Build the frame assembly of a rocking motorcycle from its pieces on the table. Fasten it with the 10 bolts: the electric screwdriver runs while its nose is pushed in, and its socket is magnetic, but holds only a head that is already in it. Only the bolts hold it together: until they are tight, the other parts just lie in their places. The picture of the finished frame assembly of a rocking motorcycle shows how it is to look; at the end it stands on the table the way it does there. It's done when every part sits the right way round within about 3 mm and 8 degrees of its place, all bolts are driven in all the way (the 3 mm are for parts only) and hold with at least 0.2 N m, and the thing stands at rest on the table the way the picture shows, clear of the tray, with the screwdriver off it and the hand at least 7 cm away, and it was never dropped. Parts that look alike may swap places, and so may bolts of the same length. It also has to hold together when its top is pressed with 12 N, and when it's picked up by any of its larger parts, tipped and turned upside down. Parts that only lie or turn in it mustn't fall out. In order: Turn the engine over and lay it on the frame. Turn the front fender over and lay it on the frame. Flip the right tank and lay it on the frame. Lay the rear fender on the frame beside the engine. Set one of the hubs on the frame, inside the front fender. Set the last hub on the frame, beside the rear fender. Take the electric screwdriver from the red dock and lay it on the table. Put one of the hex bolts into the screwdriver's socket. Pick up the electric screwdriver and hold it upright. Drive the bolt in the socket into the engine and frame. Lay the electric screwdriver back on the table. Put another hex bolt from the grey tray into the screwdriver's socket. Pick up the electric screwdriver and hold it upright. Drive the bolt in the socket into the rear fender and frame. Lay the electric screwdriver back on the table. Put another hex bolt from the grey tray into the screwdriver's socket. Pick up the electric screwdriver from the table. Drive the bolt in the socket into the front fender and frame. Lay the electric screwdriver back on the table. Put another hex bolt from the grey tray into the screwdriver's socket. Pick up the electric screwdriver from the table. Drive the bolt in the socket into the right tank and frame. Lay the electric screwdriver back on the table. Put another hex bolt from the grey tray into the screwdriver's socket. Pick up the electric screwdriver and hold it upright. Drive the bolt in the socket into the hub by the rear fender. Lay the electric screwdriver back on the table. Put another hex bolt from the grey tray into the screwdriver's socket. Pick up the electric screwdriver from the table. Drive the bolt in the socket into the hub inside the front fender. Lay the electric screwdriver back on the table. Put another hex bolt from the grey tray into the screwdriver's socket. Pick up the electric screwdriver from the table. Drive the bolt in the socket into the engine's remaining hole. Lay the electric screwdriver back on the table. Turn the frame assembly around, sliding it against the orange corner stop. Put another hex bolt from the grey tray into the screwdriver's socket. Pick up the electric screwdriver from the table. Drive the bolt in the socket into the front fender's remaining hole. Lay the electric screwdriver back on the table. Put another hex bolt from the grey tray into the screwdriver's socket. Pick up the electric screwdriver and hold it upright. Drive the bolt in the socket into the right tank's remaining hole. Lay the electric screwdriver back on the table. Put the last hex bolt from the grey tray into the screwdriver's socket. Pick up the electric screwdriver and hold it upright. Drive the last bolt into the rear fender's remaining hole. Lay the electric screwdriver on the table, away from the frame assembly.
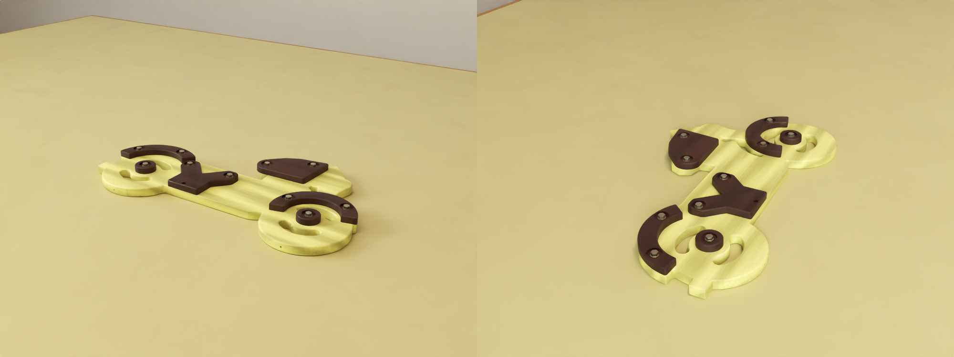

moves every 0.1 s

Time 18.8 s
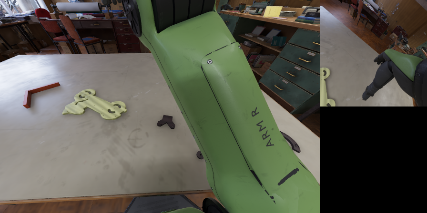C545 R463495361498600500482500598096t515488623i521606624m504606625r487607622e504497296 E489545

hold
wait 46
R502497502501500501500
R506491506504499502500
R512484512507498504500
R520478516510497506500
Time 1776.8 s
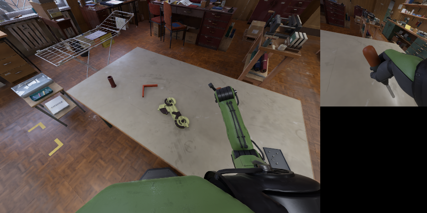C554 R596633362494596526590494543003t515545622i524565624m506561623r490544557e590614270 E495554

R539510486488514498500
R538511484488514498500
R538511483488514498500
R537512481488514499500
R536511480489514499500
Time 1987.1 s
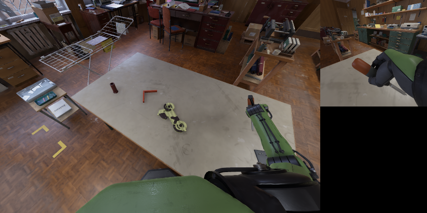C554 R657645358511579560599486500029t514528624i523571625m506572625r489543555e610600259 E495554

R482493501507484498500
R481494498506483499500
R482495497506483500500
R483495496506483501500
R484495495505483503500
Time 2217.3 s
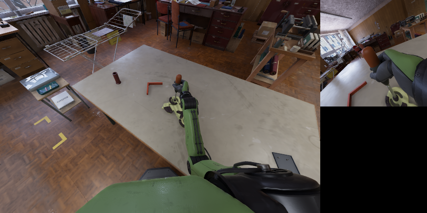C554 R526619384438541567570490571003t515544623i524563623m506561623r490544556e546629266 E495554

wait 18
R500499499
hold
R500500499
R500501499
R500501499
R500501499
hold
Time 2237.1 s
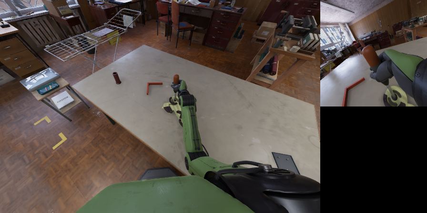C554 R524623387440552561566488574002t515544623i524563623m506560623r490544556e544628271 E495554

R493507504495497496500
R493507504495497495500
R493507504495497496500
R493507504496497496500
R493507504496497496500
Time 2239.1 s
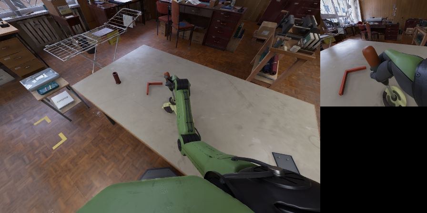C554 R513625392447578533548495588002t515545622i523563623m507560622r490544557e535619287 E495554

R495484503501500501500
R497491501t498517493
hold
hold
Rt499518492
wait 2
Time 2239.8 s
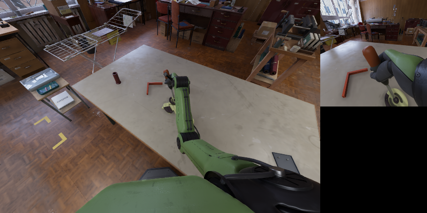C554 R512622393446577534548495588002t515545622i523563623m507560622r490544557e535618289 E495554

hold
Rt499517492
hold
hold
hold
Rt499516493
Ri500494499
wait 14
Rt500517493
hold
hold
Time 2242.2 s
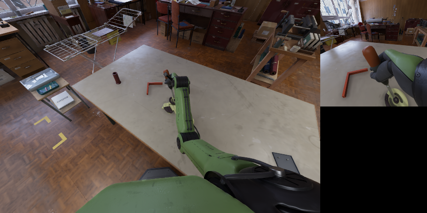C554 R512622393446577534548495588002t515545622i524563623m507560622r490544557e535618289 E495554

hold
hold
hold
hold
hold
hold
hold
hold
hold
Rt501517493
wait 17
Rm498489494
hold
hold
hold
Rm499490493
hold
hold
hold
hold
hold
hold
hold
Rm499490494
hold
hold
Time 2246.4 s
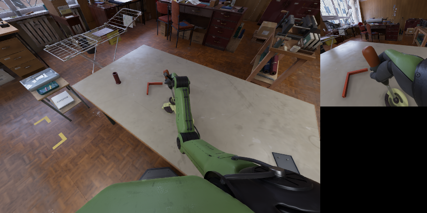C554 R512622393446577534548495588002t515544622i524563623m506560623r490544556e535618289 E495554

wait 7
R501494499e500495500
R501486499e500487500
R500477500e500478500
R500472500e500473500
R500471499e500471500
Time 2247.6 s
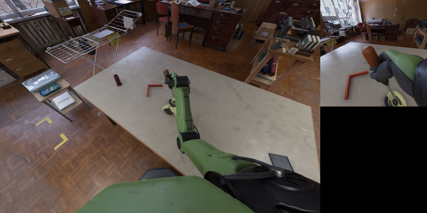C554 R512621393446577534548495588002t515544622i524563623m506560623r490544556e535618289 E495554

R501473499e500472499
R501479499e500476499
R500486500
R500495499
Ri499493498
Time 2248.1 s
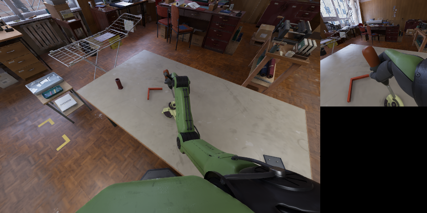C554 R512621393446577534548495588002t515544622i524563623m506560623r490544556e535618289 E495554

hold
hold
hold
hold
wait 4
R504500500499501499500
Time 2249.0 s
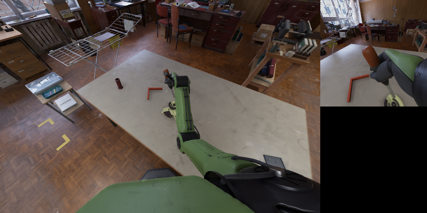C554 R513621393446577534548495588002t515544622i524563623m506560623r490544556e535618289 E495554

R513506500497502499500
R523513499495504498500
R532518496493506497500
R539520494492507497500t500518492
R544520493491509496500
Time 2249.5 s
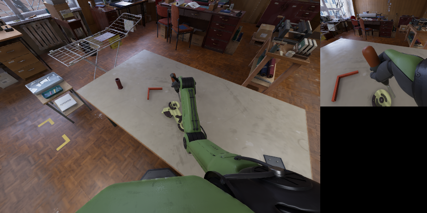C554 R527629392453583530556502583002t515544622i524563623m506560623r490544556e542618289 E495554

R546519491491509496500
R547517489491509495500
R547515487491509495500
R547512485491509495500
R547511484490510495500
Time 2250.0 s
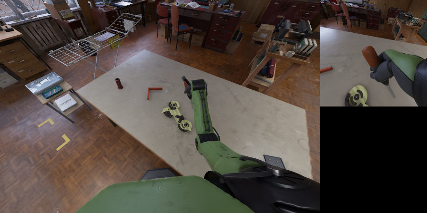C554 R551638386464590523570510571002t515545622i524563623m506560623r490544556e556619287 E495554

R547510483490510495500
R547510482490510495500
R546510481489511495500
R545511480488511495500
R545511479488512496500
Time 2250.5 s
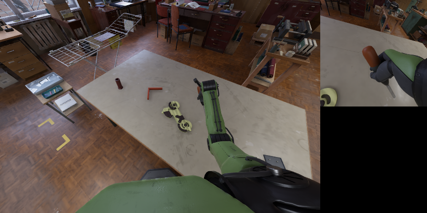C554 R575645376475596510583516553002t515545622i524563623m506560623r490544556e568616286 E495554

R545511477488512496500
R545511477488512496500
R544510476488513496500
R543509476488513497500
R543508474489514496500
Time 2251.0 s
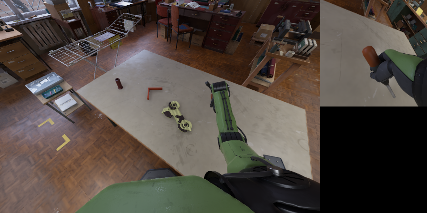C554 R598652364481598494594520529002t515545622i524563623m506560623r490544556e578612286 E495554

R543508473489514496500
R543508472490514496500
R542507472491514496500
R541506470491513496500t500517493
R540506469492513495500
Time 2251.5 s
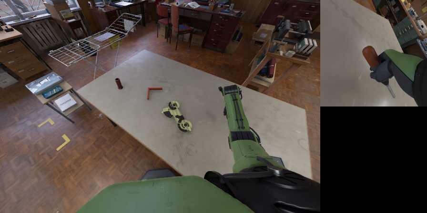C554 R620656350484597482599516501002t515544622i524562623m506560623r490544556e587607285 E495554

R540506468493513495500
R540505467494513495500
R540503467494512494500
R539503466495512494500t500518492
R538503465495511494500
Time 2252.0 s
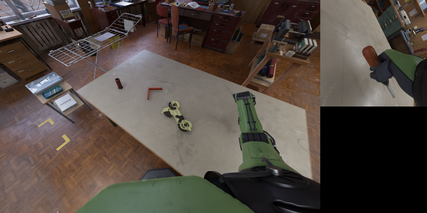C554 R641660333488596475597506477002t515544622i524562623m506560623r490544556e595603282 E495554

R537505465496510494500
R533510468498508494500
R527517473500505495500
R518519480501501496500
R508518489502500498500
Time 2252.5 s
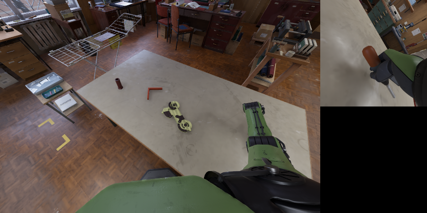C554 R655668320494596474595497468002t515545622i524562623m506560623r490544556e600602278 E495554

R502513496502499500500
R499506500t499517493
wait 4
Rt499518492
hold
Rm500490494
hold
hold
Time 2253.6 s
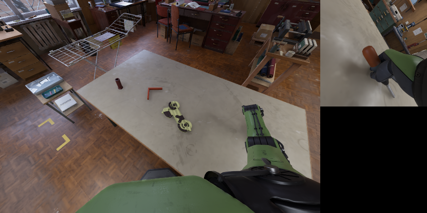C554 R655671320494597475595498468002t515545622i524562623m507560623r490544556e599602278 E495554

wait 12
Rt500517493
hold
hold
Rt500518492
hold
hold
hold
hold
R499499499t500509496i499497499m499495497
Rt500499500i500499500m500499500
Rt500499500i500502500m500501500
R500498500t500498500i500502500m500502500
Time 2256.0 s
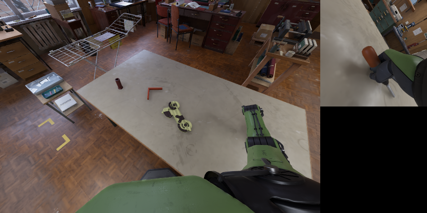C554 R655671320494597475595498468006t516542623i524564623m507561623r490543556e599602278 E495554

Ri500502500
Rr500501500
Rt499499500i500503501m500501499
Ri500503500
Rm500501498
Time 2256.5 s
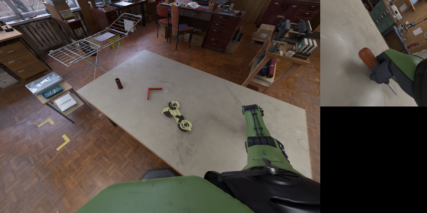C554 R655671320494597475595498468012t515539623i524567623m507566624r490544556e599602278 E495554

Rt499500499
Rt499490500i500503501m500503499r500498503
Rt499486500i500504501m499504500r500498504
Rt500485501i500503502m499504501r500497507
Rt500489500i500502501r500498507
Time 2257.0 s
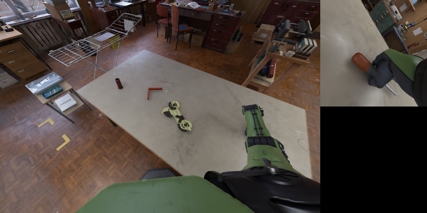C554 R656671320494597475595498468034t515523624i524572625m506572624r490541562e599602278 E495554

Rt500491500i500504501m499505501
Rt500498500i500502500m500503501
Rt500493501i500510500m500510501
Ri500506500m500506501
Rm500503500
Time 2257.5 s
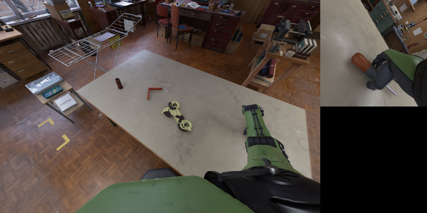C554 R656671320494597475595498468052t515514624i524580625m506581626r490541566e599602278 E495554

Rt500499500
R500496500
R500490500499501500500
R500482500498501499500
R499476501497502499500
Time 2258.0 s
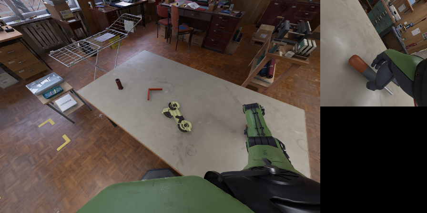C554 R656667320494596473595497467052t515514624i524580625m506580625r490541566e600602278 E495554

R500474501496502499500
R500476501497503500500
R501483499498503500500
hold
R500498500
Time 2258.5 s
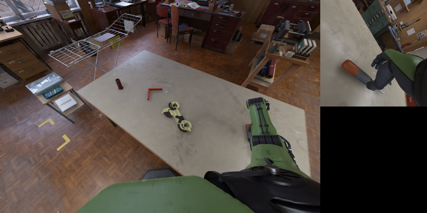C554 R656658320494595470593495464052t515514624i524580625m506580625r490541566e602599278 E495554

hold
R499500500
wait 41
Rt501501499i499499501
Rt502510495i496491502m499490497
Rt504526480i494482502m499471479
Rt505528466i494475500m500466460
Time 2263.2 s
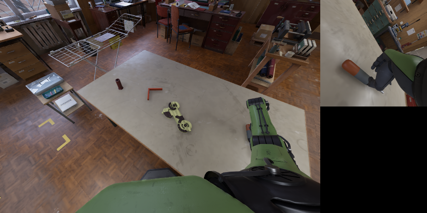C554 R656658320493595470593495464015t518533613i519568628m505558612r490541566e602599278 E495554

Rt504518463i497479498m501478461
Rt502505476i500485497m501492475
Ri500492498m501498490
Rt500500496i500496499m500499494
Rm500500495
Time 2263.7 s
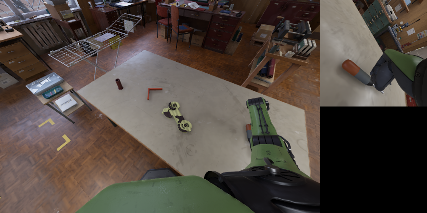C554 R656658320493595470593495464000t521544581i517548625m506543576r490541566e602599278 E495554

Rm500500497
hold
R500499500
R500492500499500500500
R499481501498501499500
R499482501
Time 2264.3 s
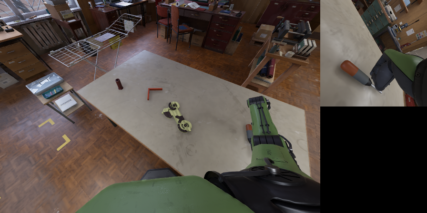C554 R655655320494595469593494464000t521544580i517548625m506543574r490541566e603599278 E495554

R500491500
hold
hold
hold
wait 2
R500500499 B500500495
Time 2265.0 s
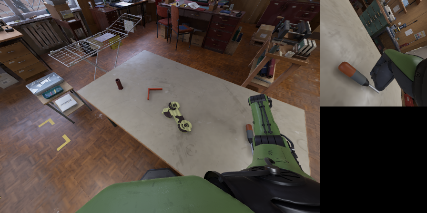C554 R656653320494595469593494463000t521544580i517548625m506543574r490541566e603598278 E495554

R505500495499501500500 B500500484
R514501486498504499500 B500500467
R523503477497507499500 B500500451
R527504472497508499500 B500500439
R526503473497507500500 B500500431
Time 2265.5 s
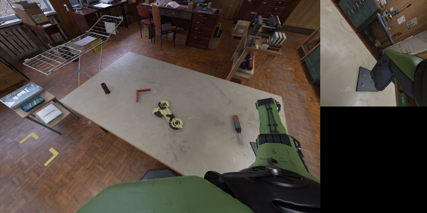C554 R665654310492593465589491455000t521544580i517548625m506543574r490541566e604595281 E495554

R520502477498506500500 B500500427
R513501485499504500500 B500500428
R505500494 B500500433
R496499504500499500500 B500500442
R488498513500496499500 B500500454
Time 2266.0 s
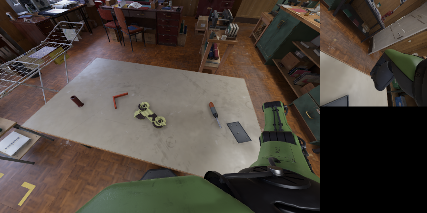C554 R668654307490593465587491452000t521544580i517548625m506543574r490541566e606592281 E495554

R481498521501494499500 B500500470
R475497527502493500500 B500500486
R472496529503493501500
R475497524503493501500
R484498515
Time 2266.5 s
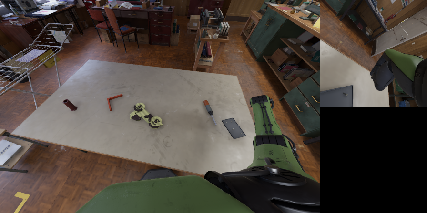C554 R657653319494594468592493463000t521544580i517548625m506543574r490541566e604598277 E495554

R492499508501498501500
hold
R499500502
hold
hold
R501499499
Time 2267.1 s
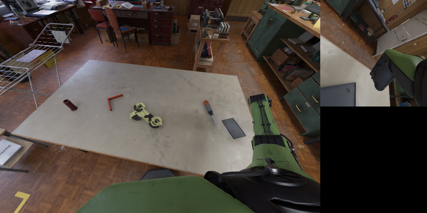C554 R655653320493595468593494463000t521544580i517548625m506543574r490541566e603598278 E495554

hold
R499500500
hold
hold
R500500501501500499500
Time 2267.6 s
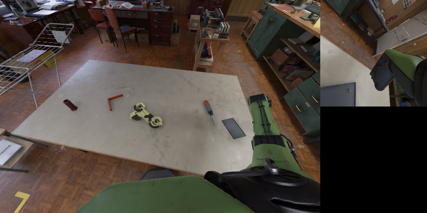C554 R655653320493595468593494463000t521544580i517548625m506543574r490541566e603598278 E495554

R499502503503499497500
R495505505506497494500
R491508507508496492500
R487509507511495491500
R483510507512494491500
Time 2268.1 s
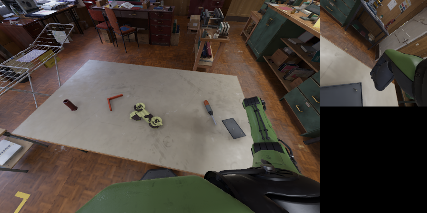C554 R652656323505598479594488467000t521544580i517548625m506543574r490541566e603603271 E495554

R478510506514494493500
R473510504515494494500
R470510502514494496500
R469509500513494499500
R473510500512495500500
